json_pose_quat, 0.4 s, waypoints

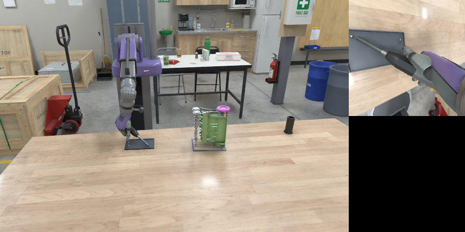R 640 9 36, -49 30 -82, 46 -71 -54, 0, tips 65 96 79, 21 46 90, 5 38 85, -11 35 80, -28 42 75. Base. Camera 1826 120 659, -90 10 -42, 11 99 -1
{"arm": {"position": [0.640, 0.009, 0.036], "rotation": [0.233, -0.903, -0.305, 0.195], "gripper": 0.000, "thumb": [0.065, 0.096, 0.079], "index": [0.021, 0.046, 0.090], "middle": [0.005, 0.038, 0.085], "ring": [-0.011, 0.035, 0.080], "little": [-0.028, 0.042, 0.075]}, "base": [0.000, 0.000, 0.000]}

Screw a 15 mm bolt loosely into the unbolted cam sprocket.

{"arm": {"position": [0.640, 0.010, 0.034], "rotation": [0.232, -0.903, -0.305, 0.193], "thumb": [0.064, 0.096, 0.079], "index": [0.021, 0.044, 0.085], "middle": [0.005, 0.037, 0.079], "ring": [-0.011, 0.034, 0.075], "little": [-0.028, 0.042, 0.074]}}
